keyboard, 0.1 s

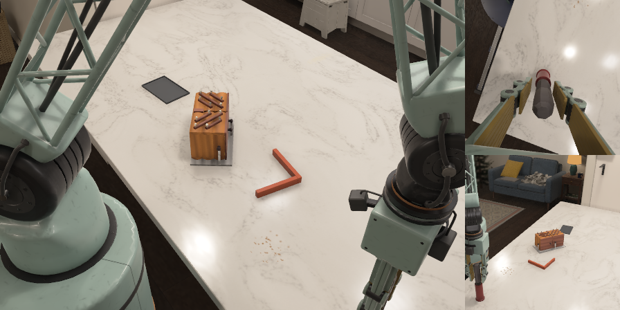R 243 675 416, -1 100 0, 62 1 79, 49. Base. Camera 822, 0 65 76, 100 0 0

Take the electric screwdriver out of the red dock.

> x18
